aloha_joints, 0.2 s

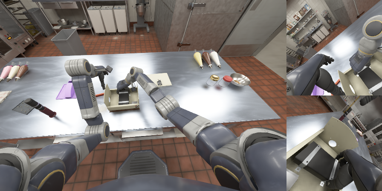R joints -19 60 -17 26 49 -66 -77, 596 117 60, 12 1 -99, -4 100 0, 45, tips 15 7 125, 15 88 126, 6 45 62, -10 43 56, -21 42 51. L joints -2 39 5 102 -1 -99 -3, 562 204 240, 9 0 -100, -100 0 -9, 96, tips 15 12 123, 21 -106 124, 4 -106 125, -13 -107 122, -28 -104 102. Torso joints 579. Base. Camera 108 -4 671, 59 -4 -80, -7 -100 0
[-0.037, 0.680, 0.081, 1.777, -0.022, -1.720, -0.058, 1.00, 0.015, 0.012, 0.123, 0.021, -0.106, 0.124, 0.004, -0.106, 0.125, -0.013, -0.107, 0.122, -0.028, -0.104, 0.102, -0.327, 1.054, -0.301, 0.450, 0.856, -1.160, -1.346, 0.47, 0.015, 0.007, 0.125, 0.015, 0.088, 0.126, 0.006, 0.045, 0.062, -0.010, 0.043, 0.056, -0.021, 0.042, 0.051, 0.579, 0.000, 0.000, 0.000]

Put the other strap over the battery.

[-0.037, 0.679, 0.082, 1.776, -0.021, -1.718, -0.058, 1.00, 0.015, 0.012, 0.123, 0.021, -0.106, 0.124, 0.004, -0.106, 0.125, -0.013, -0.107, 0.122, -0.028, -0.104, 0.102, -0.330, 1.057, -0.297, 0.426, 0.860, -1.145, -1.362, 0.31, 0.016, 0.027, 0.123, 0.016, 0.068, 0.125, 0.006, 0.045, 0.062, -0.010, 0.043, 0.056, -0.021, 0.042, 0.051, 0.579, 0.000, 0.000, 0.000]
